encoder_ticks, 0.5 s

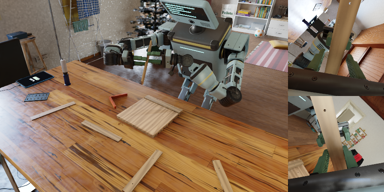R joints 113 36 -76 68 -10 84 -143, 546 -100 341, -42 91 0, 46 21 86, 35. L joints 88 19 -50 117 -135 39 -39, 514 -94 357, 43 -90 0, 46 22 86, 55. Torso joints 365. Base. Camera 1456 574 818, -68 -51 -53, -60 80 1
3335,2454,1180,2825,1939,2999,422,35,3054,2267,1477,3376,515,2494,1608,55,365,0,0,2048

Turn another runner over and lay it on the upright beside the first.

3335,2454,1180,2825,1939,2999,422,0,3054,2266,1477,3376,514,2495,1608,18,365,0,0,2048
